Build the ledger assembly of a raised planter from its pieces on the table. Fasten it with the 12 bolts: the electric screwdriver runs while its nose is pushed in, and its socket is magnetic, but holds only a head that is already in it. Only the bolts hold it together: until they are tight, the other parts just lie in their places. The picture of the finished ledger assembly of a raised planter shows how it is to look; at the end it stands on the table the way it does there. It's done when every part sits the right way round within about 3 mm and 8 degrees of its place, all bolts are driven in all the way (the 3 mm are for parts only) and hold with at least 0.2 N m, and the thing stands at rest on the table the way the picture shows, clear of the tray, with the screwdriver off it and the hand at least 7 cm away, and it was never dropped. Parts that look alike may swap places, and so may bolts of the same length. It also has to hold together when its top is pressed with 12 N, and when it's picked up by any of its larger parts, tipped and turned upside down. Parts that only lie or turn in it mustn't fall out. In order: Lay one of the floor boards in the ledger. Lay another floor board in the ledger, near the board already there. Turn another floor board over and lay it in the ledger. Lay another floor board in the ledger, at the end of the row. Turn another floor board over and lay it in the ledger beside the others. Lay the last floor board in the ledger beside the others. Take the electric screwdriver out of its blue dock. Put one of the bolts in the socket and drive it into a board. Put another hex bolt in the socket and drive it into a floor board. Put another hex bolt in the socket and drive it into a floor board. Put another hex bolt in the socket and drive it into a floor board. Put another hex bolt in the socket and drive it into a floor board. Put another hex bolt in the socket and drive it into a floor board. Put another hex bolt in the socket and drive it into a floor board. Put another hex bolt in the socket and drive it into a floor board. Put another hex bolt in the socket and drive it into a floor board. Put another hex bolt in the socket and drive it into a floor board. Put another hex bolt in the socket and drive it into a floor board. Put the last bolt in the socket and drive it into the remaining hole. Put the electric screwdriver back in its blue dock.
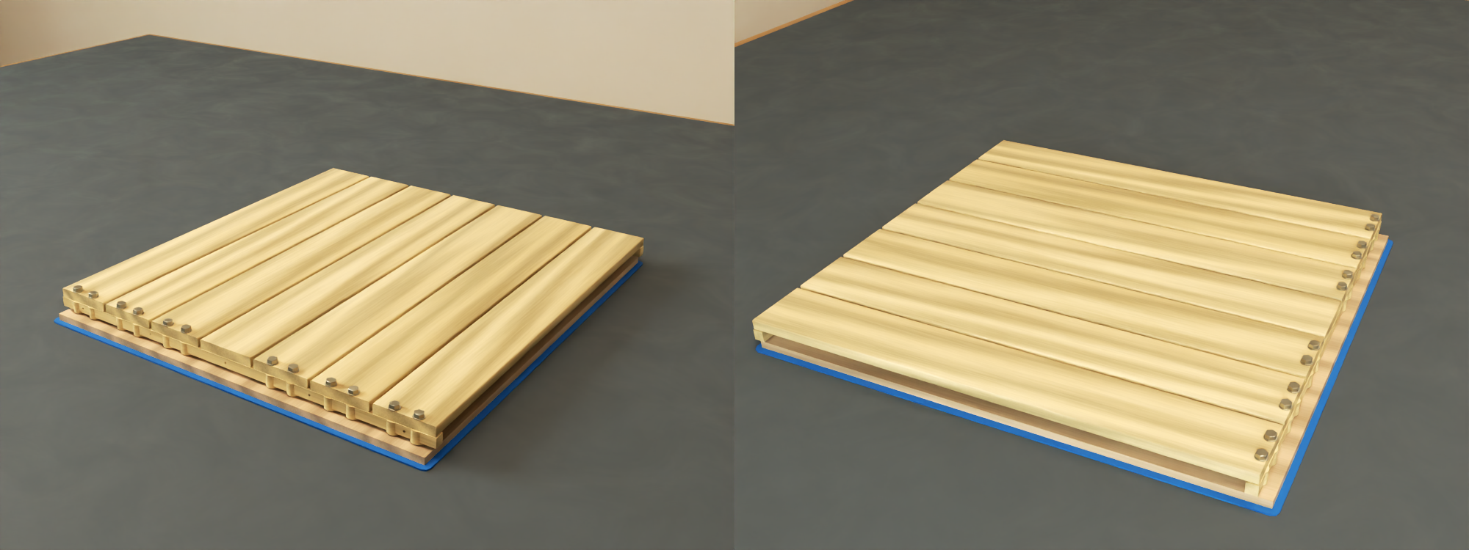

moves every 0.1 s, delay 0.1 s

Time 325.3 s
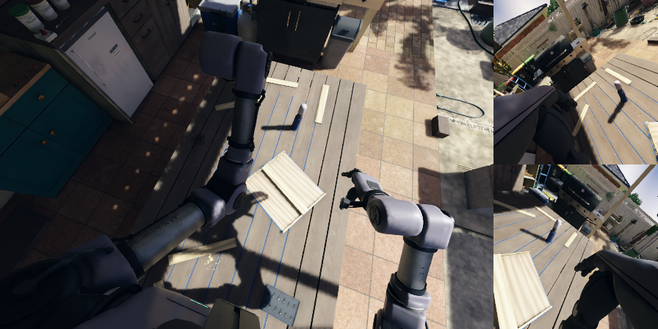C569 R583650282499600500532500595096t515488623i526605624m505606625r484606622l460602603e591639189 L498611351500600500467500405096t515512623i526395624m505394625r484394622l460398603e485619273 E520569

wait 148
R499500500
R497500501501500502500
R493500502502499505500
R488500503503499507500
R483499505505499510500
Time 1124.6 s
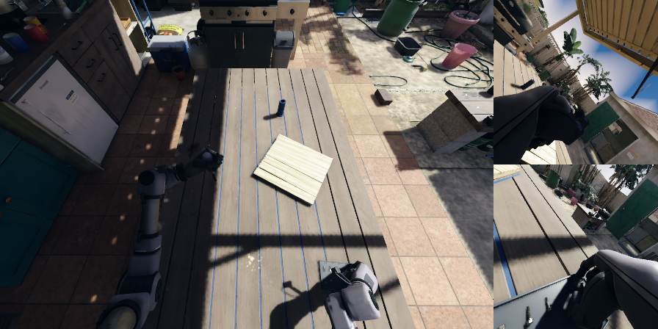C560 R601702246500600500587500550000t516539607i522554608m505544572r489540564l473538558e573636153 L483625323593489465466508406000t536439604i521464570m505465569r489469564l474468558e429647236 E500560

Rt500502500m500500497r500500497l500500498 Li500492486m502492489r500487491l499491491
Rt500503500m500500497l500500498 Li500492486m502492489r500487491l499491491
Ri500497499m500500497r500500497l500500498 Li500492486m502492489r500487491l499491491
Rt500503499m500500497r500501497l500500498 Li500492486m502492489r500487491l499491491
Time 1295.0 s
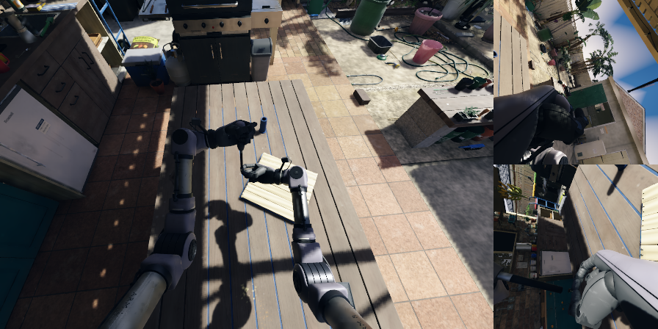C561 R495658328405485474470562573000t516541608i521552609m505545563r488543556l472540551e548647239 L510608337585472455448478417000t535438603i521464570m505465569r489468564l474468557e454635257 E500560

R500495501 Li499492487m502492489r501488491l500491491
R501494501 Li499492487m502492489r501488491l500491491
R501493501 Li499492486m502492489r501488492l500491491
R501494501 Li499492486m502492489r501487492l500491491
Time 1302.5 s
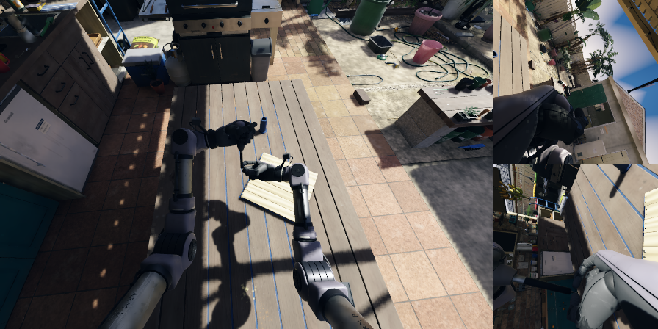C561 R496655329405485474470562573002t516535608i522559609m505544571r489540563l473538557e548647240 L510608337585472455448478417000t535438603i521464570m505465569r489468564l474468558e454635257 E500560

R504502500t499497500i500502500r500500502l500500501 Li499492486m502492489r501488492l500491491
R509505501i500502500l500500501 Li499492487m502492489r501488491l500491491
R522508501t500499500 Li499492487m502492489r501488491l500491491
R534509501501500499500 Li499492487m502492489r501488491l500491491
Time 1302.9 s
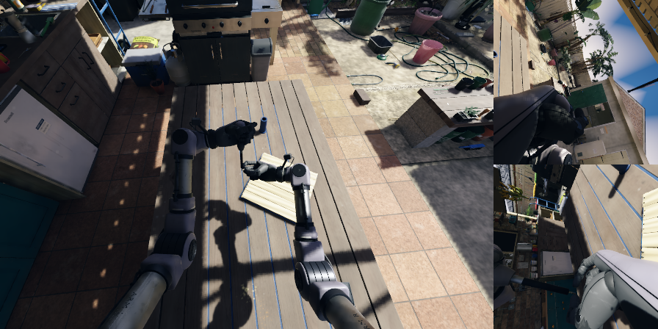C561 R498656329405485474470562573005t515532608i522560609m505544574r489540566l473538559e549647240 L510608337585472455448478417000t535438603i521464570m505465569r489468564l474468558e454635257 E500560

R539511503504498495500 Li499492486m502492489r501488492l500491491
R535513507508495492500 L500501500i499492486m502492489r501487492l500491491
R523512510510493490500 L500512496503501501500i499492487m502492489r501487492l500491491
R514512510511493488500 L501526489507501501500i499492487m502492489r501488492l500491491
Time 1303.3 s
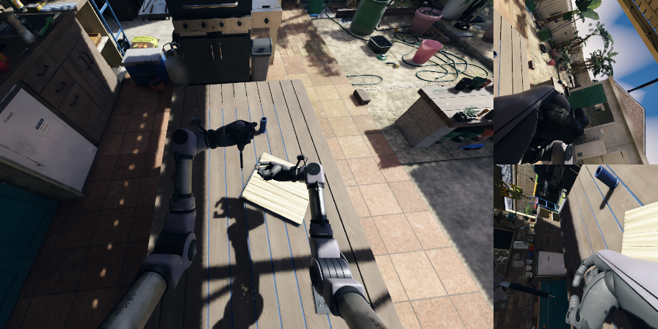C561 R513661331405492470472559575006t516532608i522561610m505544574r489540566l473538559e561645243 L510609337585472455448478417000t535438603i521464570m505465569r489468564l474468558e454635257 E500560

R509511509512493487500 L502536484509501500500i499492487m502492489r501488491l500492491
R507510508512492487500 L503541481510501500500i499492486m502492489r501488491l500492491
R506510509512492488500 L503543481511501500500i499492486m502492489r501488491l500491491
R506511509512493488500 L502544481511501500500i499492487m502492489r501487492l500491491
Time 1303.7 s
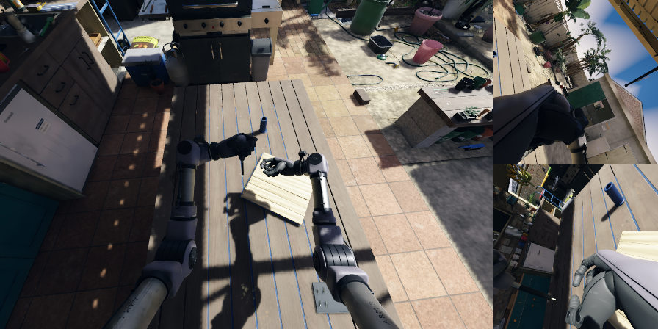C561 R518667334410516460473550582006t516532608i522561610m505544574r489540566l473538559e562640251 L511623331584478450447489416000t535438603i521464570m505465569r489468563l474468557e454639252 E500560

R506511509512493488500 L501544481511502501500i499492487m502492489r501487492l500491491
R505511509512493488500 L501544481511502501500i499492487m502492489r501487492l500491491
R505510509512493488500 L501539485509501500500i499492487m502492489r501488492l500491491
R505510508512493487500 L501538489506501501500i499492487m503492489r501488492l500491491
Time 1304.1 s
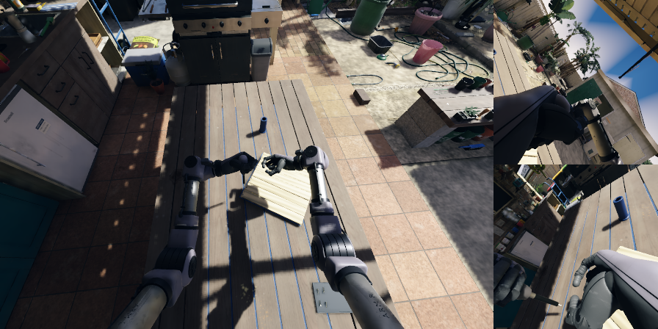C561 R521672338419538456471539587006t516532608i522561610m505544574r489540566l473538559e560636257 L511643322583486446445503416000t535438603i521464570m505465569r489468564l474468557e453643247 E500560

R505510508512493487500 L500533496503500501500i499492487m503492489r501488492l500491491
R505510509512493488500 L500527500i499492487m503492489r501488491l500491491
R505510509512493488500 L500517501501500501500i499492487m503492489r501488491l500491491
R505511508512493488500 Li499492487m503492489r501488492l500491491
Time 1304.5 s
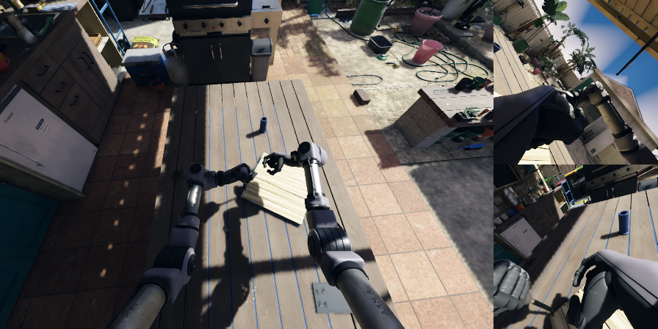C561 R523678342433560457468528590006t516532608i522561610m505544574r489540566l473538559e557633260 L512658319582489445445508417000t535438603i521464570m505465569r489468564l474468557e453641249 E500560

R504511507511493488500 Li499492487m503492489r501488492l500491491
R504511507512493488500 Li499492487m503492489r501487492l500491491
R504511508512493488500 Li499492487m503492489r501488492l500491491
R505512507512493487500 Li499492487m503492489r501488492l500491491
